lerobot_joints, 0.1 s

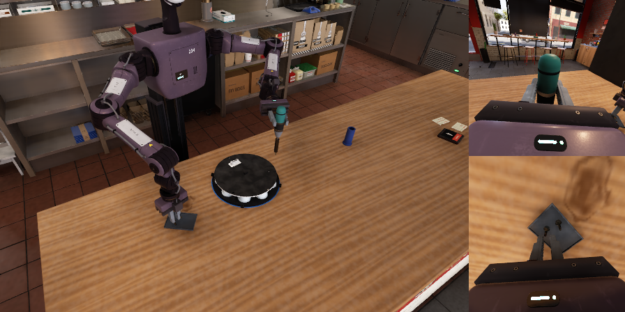R joints 78 53 -92 64 -76 -2 102, 543 -413 43, 0 -1 -100, 0 100 -1, 13. L joints 80 51 -96 106 9 -19 -98, 655 38 317, 80 -59 -9, -59 -81 1, 36. Torso joints 698. Base. Camera 1197 -748 928, -55 54 -64, 70 71 0
{"right_j1.pos": 78.2, "right_j2.pos": 52.6, "right_j3.pos": -92.4, "right_j4.pos": 64.4, "right_j5.pos": -76.1, "right_j6.pos": -1.7, "right_j7.pos": 101.8, "right_grip.pos": 12, "left_j1.pos": 79.8, "left_j2.pos": 51.1, "left_j3.pos": -95.6, "left_j4.pos": 106.5, "left_j5.pos": 9.2, "left_j6.pos": -19.1, "left_j7.pos": -98.2, "left_grip.pos": 32, "t1.pos": 698.4, "forward.pos": 0.0, "left.pos": 0.0, "turn_left.pos": 0.0}

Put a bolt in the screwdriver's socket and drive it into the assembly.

{"right_j1.pos": 77.0, "right_j2.pos": 52.5, "right_j3.pos": -90.9, "right_j4.pos": 63.6, "right_j5.pos": -76.3, "right_j6.pos": -2.3, "right_j7.pos": 109.3, "right_grip.pos": 12, "left_j1.pos": 79.8, "left_j2.pos": 51.1, "left_j3.pos": -95.6, "left_j4.pos": 106.6, "left_j5.pos": 9.2, "left_j6.pos": -19.1, "left_j7.pos": -98.3, "left_grip.pos": 1, "t1.pos": 698.6, "forward.pos": 0.0, "left.pos": 0.0, "turn_left.pos": 0.0}
